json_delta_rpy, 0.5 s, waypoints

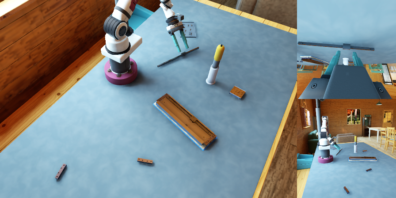R 200 302 46, 65 -29 -71, 44 90 4, 40. Camera 606 -670 946, -33 51 -80, 84 55 0

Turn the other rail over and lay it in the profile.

{"arm": {"position": {"x": -1.4, "y": 1.4, "z": -23.4}, "rotation": {"roll": -1.3, "pitch": -2.6, "yaw": -0.2}, "grip": 0.49}}
